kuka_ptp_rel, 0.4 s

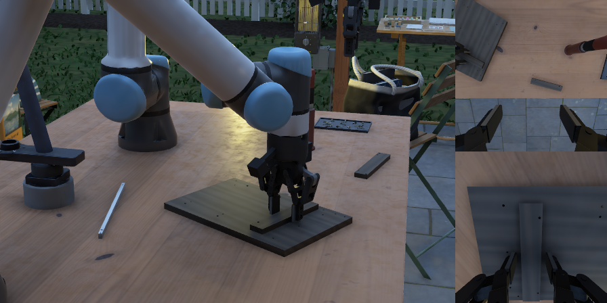R joints 31 27 105 132 90 151, 487 -1 798, 0 1 -100, -87 50 0, 46. L joints -1 3 95 98 90 -1, 569 296 1053, 0 0 -100, 0 100 0, 85. Camera 687 -1263 1324, -23 92 -31, 97 24 0

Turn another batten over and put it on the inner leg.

R: PTP_REL {A1 -0.08, A2 -2.04, A3 -0.83, A4 -2.87, A5 0.00, A6 -0.08}
L: PTP_REL {A1 -1.06, A2 1.26, A3 2.34, A4 3.58, A5 -0.02, A6 8.07}
